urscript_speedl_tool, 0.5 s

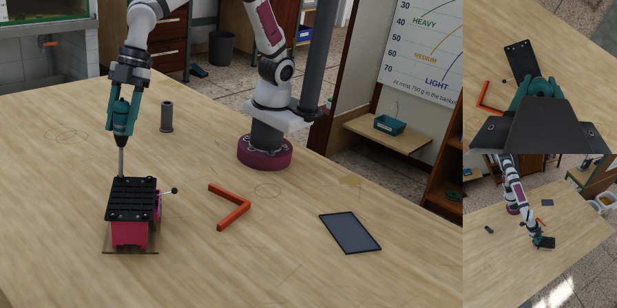R -203 464 902, -14 93 -35, -94 -2 33, 37. Camera 699, 5 49 87, 100 -9 0

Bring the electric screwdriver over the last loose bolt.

speedl(in_tool([0.006, 0.005, 0.004, 0.04, -0.04, 0.01]), a=5)
rq_move(169)
